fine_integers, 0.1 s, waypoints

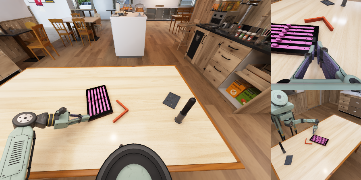R 526 298 51, 36 -74 -57, -90 -44 0, 6. Base. Head -2 45. Camera 237 -3 576, 71 -2 -71, -4 -100 0
52588,29788,5131,20473,-12812,10759,596,0,0,0,-351,7871

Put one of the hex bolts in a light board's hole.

53414,28812,6521,24664,-11834,8287,368,0,15,1,-387,7871
